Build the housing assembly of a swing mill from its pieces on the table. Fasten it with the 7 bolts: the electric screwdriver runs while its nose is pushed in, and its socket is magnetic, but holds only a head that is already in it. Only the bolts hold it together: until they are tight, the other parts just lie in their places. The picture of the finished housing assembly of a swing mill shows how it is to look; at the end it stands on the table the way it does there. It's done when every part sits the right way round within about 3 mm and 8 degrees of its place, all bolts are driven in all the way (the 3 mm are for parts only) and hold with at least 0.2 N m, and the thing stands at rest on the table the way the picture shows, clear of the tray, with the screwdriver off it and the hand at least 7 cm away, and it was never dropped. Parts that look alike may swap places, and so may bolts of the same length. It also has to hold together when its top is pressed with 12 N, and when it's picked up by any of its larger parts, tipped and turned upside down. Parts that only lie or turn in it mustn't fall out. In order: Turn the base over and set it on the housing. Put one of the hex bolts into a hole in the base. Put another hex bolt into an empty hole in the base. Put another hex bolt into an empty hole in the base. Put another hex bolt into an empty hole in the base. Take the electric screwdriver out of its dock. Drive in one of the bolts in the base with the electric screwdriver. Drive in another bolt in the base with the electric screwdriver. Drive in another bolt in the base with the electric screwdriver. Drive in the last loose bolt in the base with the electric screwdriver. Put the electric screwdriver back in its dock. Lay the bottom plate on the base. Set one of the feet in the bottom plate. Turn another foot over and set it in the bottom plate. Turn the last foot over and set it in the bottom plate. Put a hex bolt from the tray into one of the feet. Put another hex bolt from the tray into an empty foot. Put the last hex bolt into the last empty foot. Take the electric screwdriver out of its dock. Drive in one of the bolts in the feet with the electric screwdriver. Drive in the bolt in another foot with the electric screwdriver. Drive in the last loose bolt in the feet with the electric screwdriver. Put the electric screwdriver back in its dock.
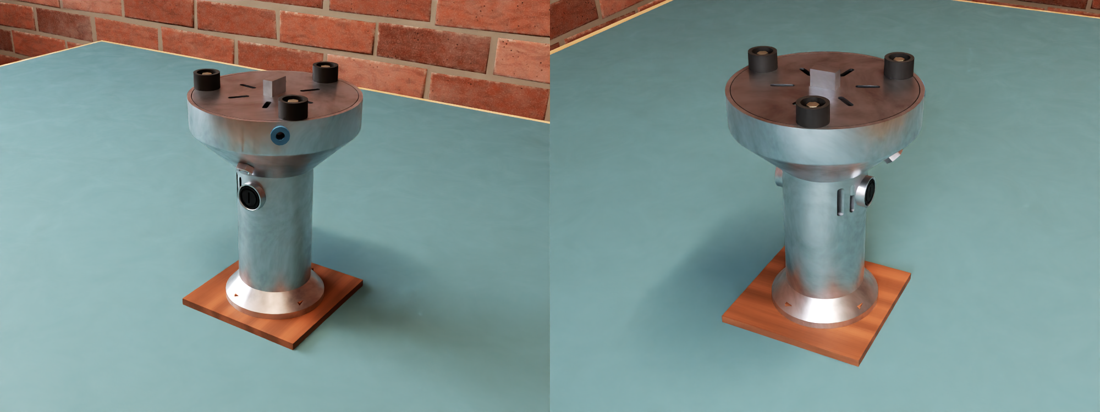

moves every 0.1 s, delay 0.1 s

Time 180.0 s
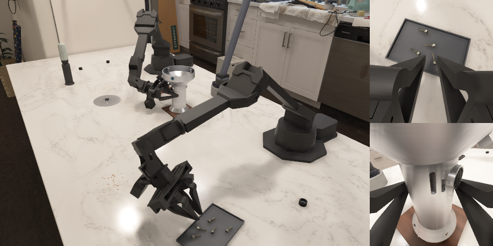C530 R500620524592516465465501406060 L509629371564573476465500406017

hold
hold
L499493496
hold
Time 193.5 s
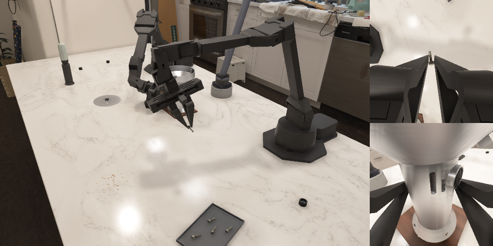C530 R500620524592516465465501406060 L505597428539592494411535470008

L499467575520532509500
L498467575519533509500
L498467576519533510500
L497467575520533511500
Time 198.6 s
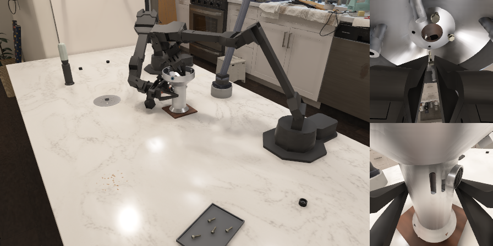C530 R500620524592516465465501406060 L502600524549584522470492595008

hold
hold
hold
hold
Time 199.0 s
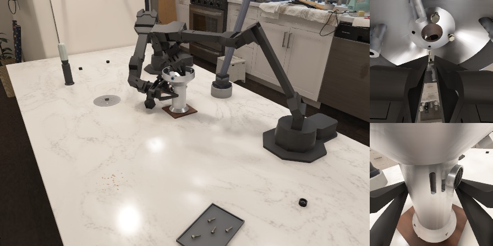C530 R500620524592516465465501406060 L502600524549584522470492595008

hold
hold
L500495502
L501498502501500500500
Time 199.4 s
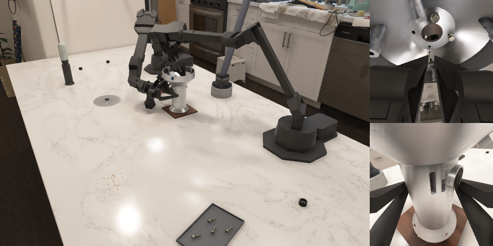C530 R500620525592516465465501406060 L502600524549584522470492595008

L502501502
L502503502501499499500
L502504502
L501503502
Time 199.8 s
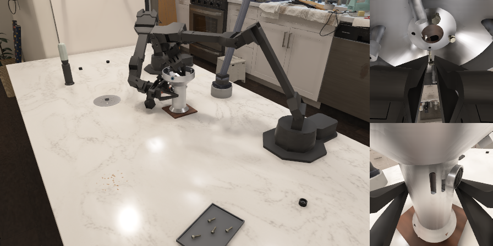C530 R500620525592516465465501406060 L503601525550584523469493595008

L500502502
L500502501501500500500
L500502501500500500500
L500502500
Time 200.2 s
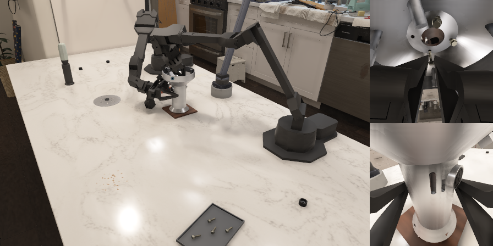C530 R500620525592516465465501406060 L503603525551583523469493595008

hold
L500500499499500500500
L501499499
L502498499500500499500
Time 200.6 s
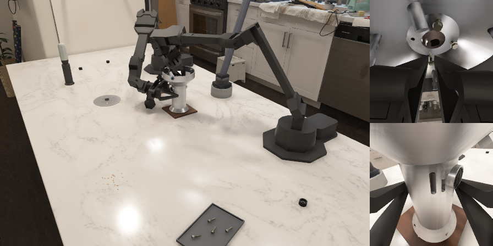C530 R500620524592516465465501406060 L503604525551583522469494595008

L502497500
L502497501501500499500
L502497502
L501497503501500500500
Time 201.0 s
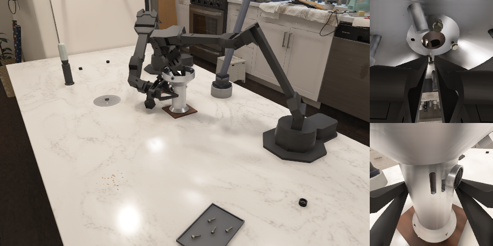C530 R500620524592516465465501406060 L503604525551583522469494595008

L500497503
L498496503501500502500
L497495503501500503500
L497493502
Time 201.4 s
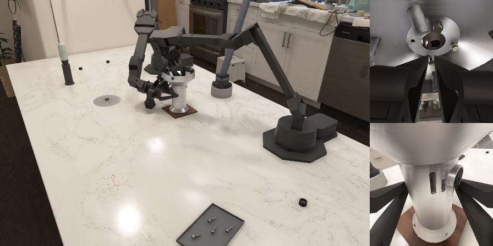C530 R500620524592516465465501406060 L502604525551583522468494595008

L498493500500500502500
L499493499500501502500
L500493499500501501500
L502495500500501500500
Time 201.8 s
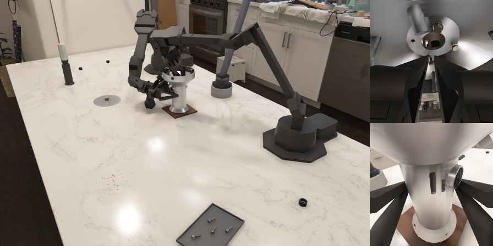C530 R500620525592516465465501406060 L502604525551583522469494595008

L503496500501500499500
L503496502
L502497502502500500500
L501497502501500500500
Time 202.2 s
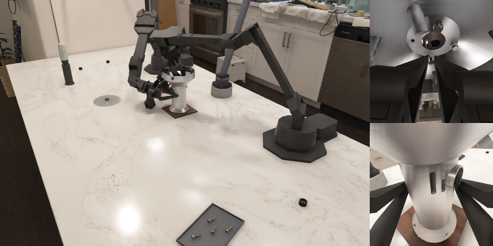C530 R500620524592516465465501406060 L503604525551583522469494595008

L500498501500500501500
hold
hold
hold
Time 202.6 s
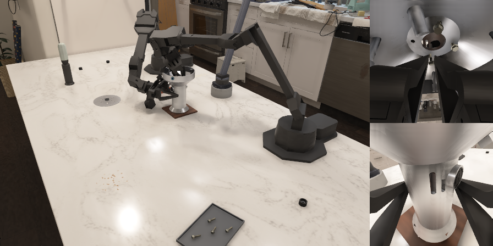C530 R500620524592516465465501406060 L502604525551583522468494595008

hold
hold
hold
hold
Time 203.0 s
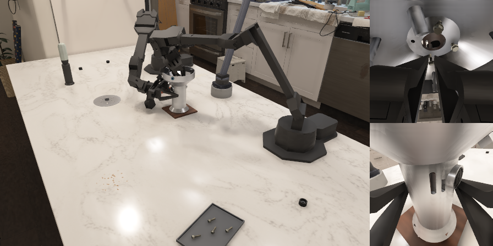C530 R500620524592516465465501406060 L502604525551583522468494595008

hold
hold
hold
L500497501
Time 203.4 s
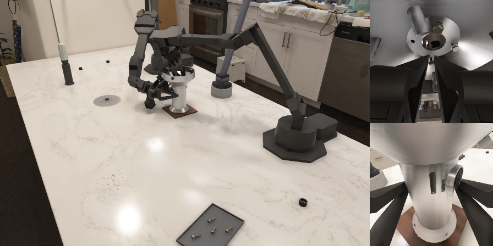C530 R500620524592516465465501406060 L502604525551583522468494595008

hold
hold
hold
hold
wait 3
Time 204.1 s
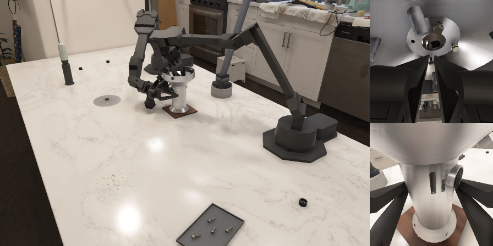C530 R500620524592516465465501406060 L502604525551583522468494595008

hold
hold
hold
hold
hold
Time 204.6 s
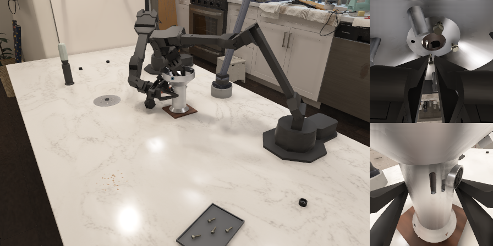C530 R500620524592516465465501406060 L502604525551583522468494595008

hold
hold
hold
hold
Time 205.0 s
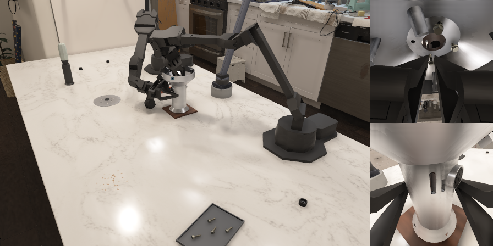C530 R500620524592516465465501406060 L502604525551583522468494595008

hold
hold
hold
hold
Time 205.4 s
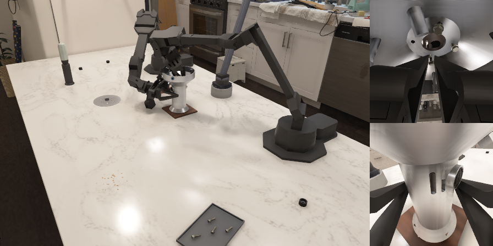C530 R500620524592516465465501406060 L502604525551583522468494595008

hold
hold
hold
hold
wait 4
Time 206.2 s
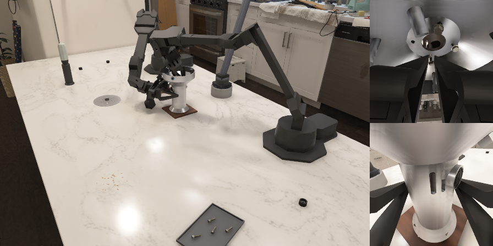C530 R500620524592516465465501406060 L502604525551583522468494595008

hold
hold
hold
hold
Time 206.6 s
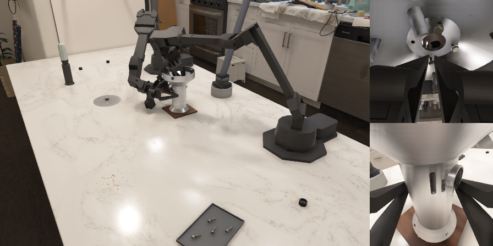C530 R500620524592516465465501406060 L502604525551583522468494595008

hold
hold
hold
hold
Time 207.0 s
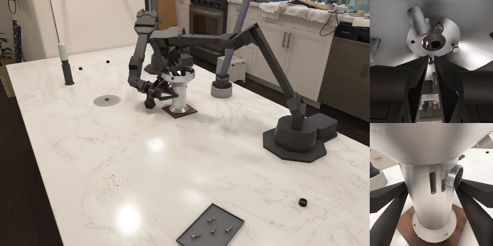C530 R500620524592516465465501406060 L502604525551583522468494595008

L500495501501500501500
L500491500501500502500
L500489500501500502515
L500488500501500503504
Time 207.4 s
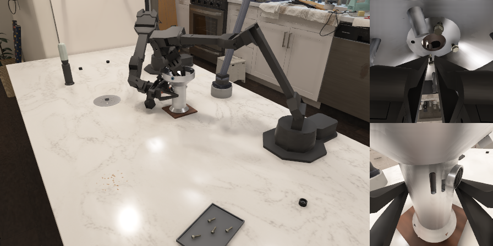C530 R500620524592516465465501406060 L502604525551583522468494595008

L499488500501500502500
L498489500
L496487499501499501500
L494482497
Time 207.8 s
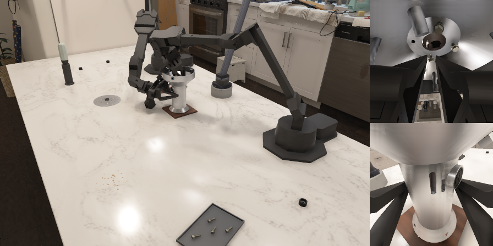C530 R500620524592516465465501406060 L502604525551583522469495595012

L493473495501499502500
L495457492503499506500
L499448486502496508500
L504447475498489507500
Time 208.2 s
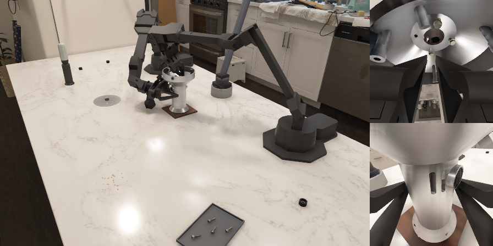C530 R500620524592516465465501406060 L501599523551583522468495595012

L508446462493481506504
L510454448487473502500
L510465439484468499500
L510473435482464496500
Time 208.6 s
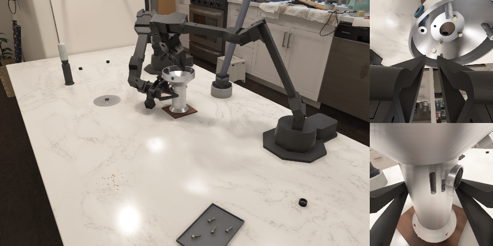C530 R500620525592516465465501406060 L502590515546586524453501588016

L511479435481463495500
L512484435481463494500
L512487435481463493503
L512489435482463493500
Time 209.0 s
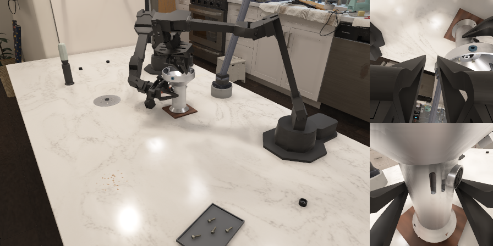C530 R500620525592516465465501406060 L504587493545587522422526556017

L512491436482463493496
L512492436482463493500
L512494437481463492500
L512496438481462492500
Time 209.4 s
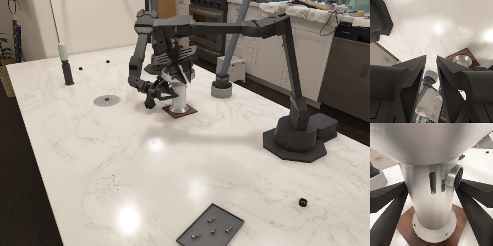C530 R500620525592516465465501406060 L506589474546586523411543515015

L512500439481462491500
L510506438481463489500
L508511437481463488505
L507514436482463488500
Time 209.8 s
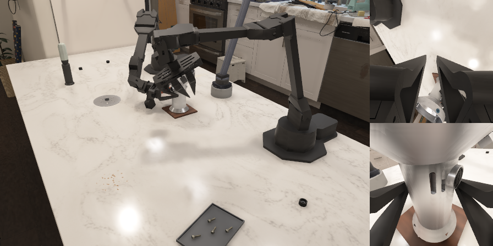C530 R500620525592516465465501406060 L508591457547585523418552474015

L506517436482463488500
L506516435481463488497
L505515435480463489500
L505516435480463489500
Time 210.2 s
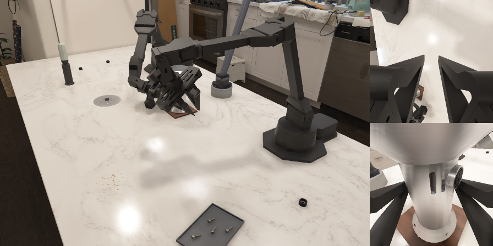C530 R500620524592516465465501406060 L510596438549583526445553436017

L506517434480463489500
L507518433479464489500
L508519432479464489500
L508520431478464490500
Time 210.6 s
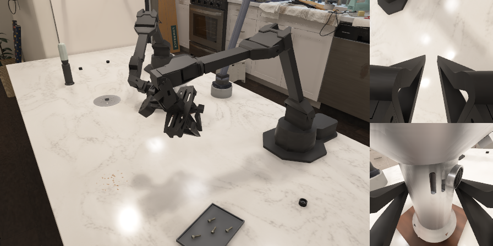C530 R500620525592516465465501406060 L512603419550582528483540410017

L507521431478464490500
L507524432477465490500
L507527435478467491500
L508530439480471493500
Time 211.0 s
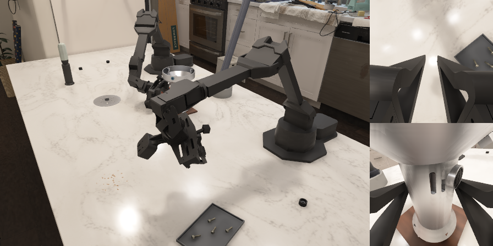C530 R500620524592516465465501406060 L514610398549583527523518404017

L508533444484476496500
L507534451489482498500
L506530462494489500500
L504522475497494500500
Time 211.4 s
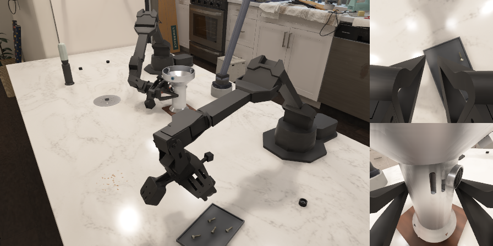C530 R500620525592516465465501406060 L516621381548584527550499413017

L501512485498497501500
hold
hold
L499496496
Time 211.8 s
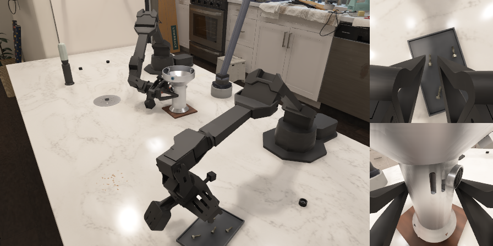C530 R500620524592516465465501406060 L517629375548583528554497416017

hold
hold
hold
hold
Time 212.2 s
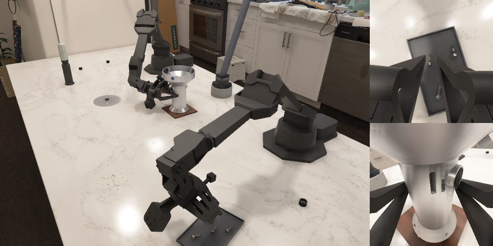C530 R500620525592516465465501406060 L517629375548583528554497416017

hold
hold
hold
hold
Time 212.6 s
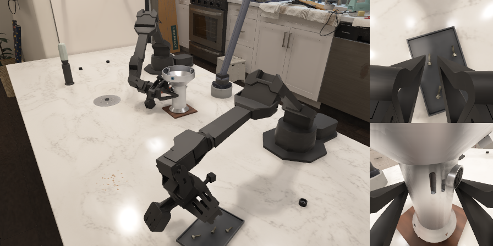C530 R500620525592516465465501406060 L517629375548583528554497416017

hold
hold
hold
hold
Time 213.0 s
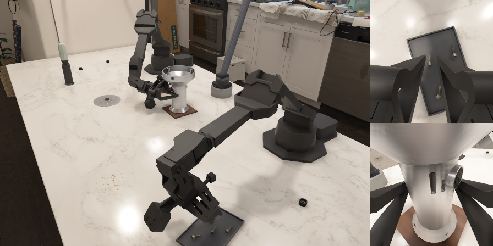C530 R500620525592516465465501406060 L517629375548583528554497416017

hold
hold
hold
hold
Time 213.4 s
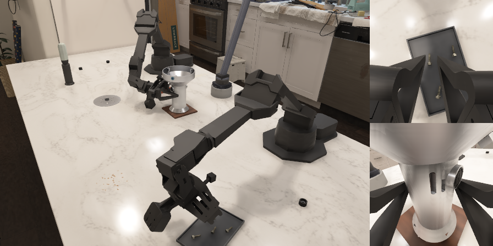C530 R500620525592516465465501406060 L517629375548583528554497416017

hold
hold
hold
hold
hold
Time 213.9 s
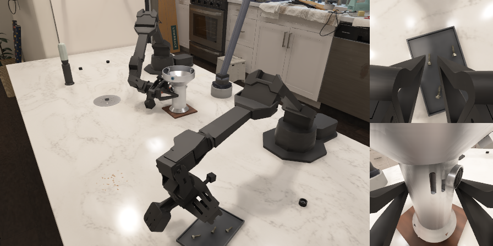C530 R500620525592516465465501406060 L517629375547583528554497416017

hold
hold
hold
hold
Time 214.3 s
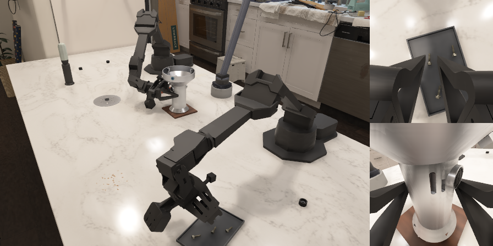C530 R500620525592516465465501406060 L517629375547583528554497416017

hold
hold
hold
hold
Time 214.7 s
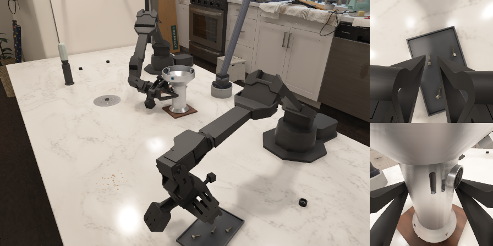C530 R500620525592516465465501406060 L517629375547583528554497416017

hold
hold
L499493497
L498488498497500503500
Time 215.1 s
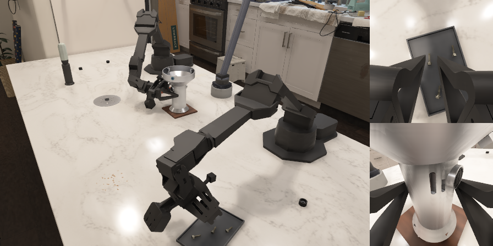C530 R500620525592516465465501406060 L517629375547583528554497416017

L498483498496502504503
L497486498496503504500
L496488498496504505496
L495488498
